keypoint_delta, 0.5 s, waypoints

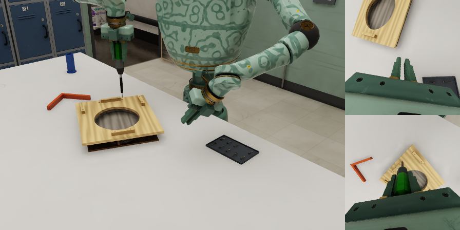R -199 424 1286, 0 100 1, 97 0 -26, 30. L 47 549 1023, -55 80 25, 82 44 38, 10. Base. Camera 1402, 0 46 89, 100 0 0

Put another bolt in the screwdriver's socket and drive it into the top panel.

R500505500514499496485499504 L525502486538522475532524495 B500500500
